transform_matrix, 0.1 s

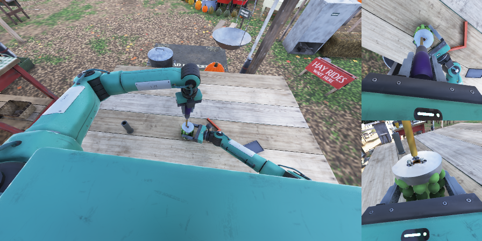R 496 14 70, 27 95 -17, 96 -27 -1, 83. L 496 19 286, 0 0 -100, 35 -94 0, 34. Base. Camera 124 8 786, 52 7 -85, 12 -99 0
right matrix: 0.053 0.963 0.266 0.496 0.166 -0.271 0.948 0.014 0.985 -0.006 -0.174 0.070; gripper: 0.083
left matrix: 0.936 0.353 0.001 0.496 0.353 -0.936 0.002 0.019 0.002 -0.001 -1.000 0.286; gripper: 0.034
base: 0.000 0.000 0.000

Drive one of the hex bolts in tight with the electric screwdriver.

right matrix: 0.049 0.964 0.263 0.495 0.165 -0.267 0.950 0.014 0.985 -0.003 -0.172 0.071; gripper: 0.072
left matrix: 0.935 0.354 0.002 0.496 0.354 -0.935 -0.002 0.019 0.001 0.002 -1.000 0.283; gripper: 0.024
